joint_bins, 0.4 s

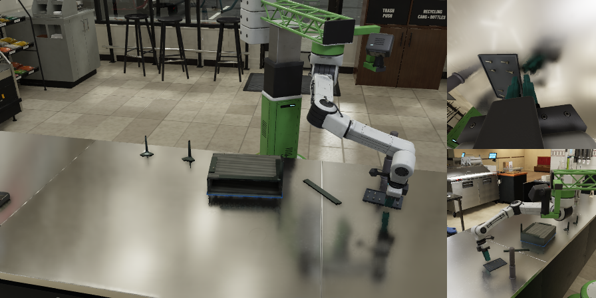R joints 37 84 -106 88 105 -78 -2, 842 27 32, -31 16 -94, 71 -62 -34, 11. Torso joints 367. Base. Camera 1940 -1019 965, -85 28 -45, 32 95 -1

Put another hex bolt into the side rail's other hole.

126 121 133 100 159 120 193 30 130 128 128 128
